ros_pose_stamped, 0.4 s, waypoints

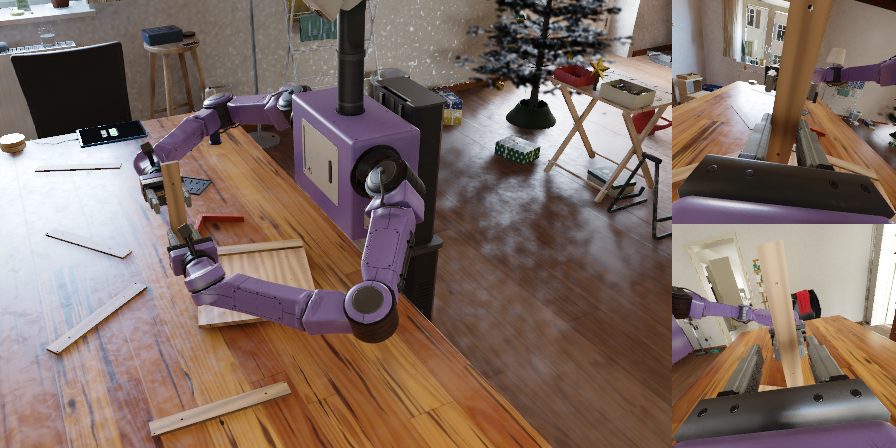R 470 -64 258, 0 100 0, 100 0 0, 61. L 473 9 217, 0 -100 0, -100 0 1, 35. Base. Camera 701 1264 987, -37 -77 -52, -90 44 0
right_pose: {position: {x: 0.4696, y: -0.0638, z: 0.2581}, orientation: {x: -0.499, y: -0.501, z: -0.500, w: 0.499}}
right_gripper: {position: 0.0606}
left_pose: {position: {x: 0.4730, y: 0.0087, z: 0.2173}, orientation: {x: 0.501, y: -0.498, z: 0.499, w: 0.502}}
left_gripper: {position: 0.0355}
base: {forward: 0.0000, left: 0.0000, turn_left: 0.000}

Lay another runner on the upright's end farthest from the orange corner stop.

right_pose: {position: {x: 0.4748, y: -0.0278, z: 0.2576}, orientation: {x: -0.501, y: -0.499, z: -0.498, w: 0.502}}
right_gripper: {position: 0.0536}
left_gripper: {position: 0.0256}
base: {forward: 0.0001, left: 0.0000, turn_left: 0.000}
